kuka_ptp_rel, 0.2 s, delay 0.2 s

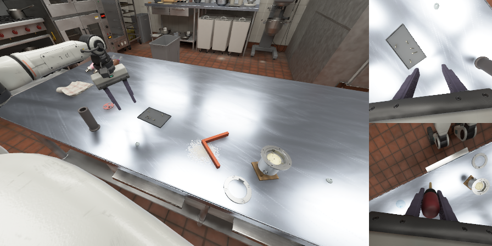R joints 118 65 -92 106 -71 109 -111, 398 -332 264, 0 0 -100, 42 91 0, 36. L joints 87 77 -87 74 -85 84 -119, 469 549 87, 12 -8 -99, -89 44 -14, 65. Torso joints 282. Base. Head 30 45. Camera 141 40 494, 61 35 -71, 50 -87 0

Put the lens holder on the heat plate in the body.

R: PTP_REL {A1 -0.03, A2 0.05, A3 -0.01, A4 0.09, A5 -0.03, A6 -0.06, A7 0.02}
R: GRIP(25.7)
L: PTP_REL {A1 -1.40, A2 -0.63, A3 -0.04, A4 -6.00, A5 -3.13, A6 -2.72, A7 -6.65}
